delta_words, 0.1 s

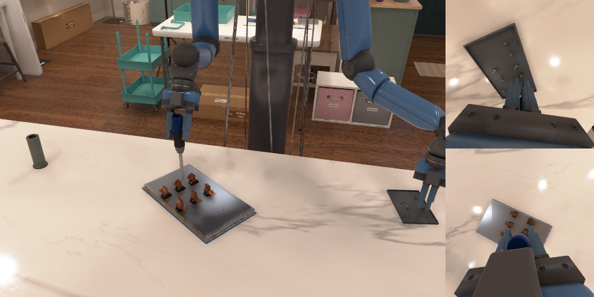R -127 544 967, -10 86 -50, -97 2 23, 35. L 569 715 876, -10 98 -16, 84 0 -54, 9. Camera 747, 0 52 85, 100 0 0

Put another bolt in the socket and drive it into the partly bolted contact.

R left 1 down 6 tipaway 0 close 35 L right 1 down 5 away 1 ccw 1 open 1
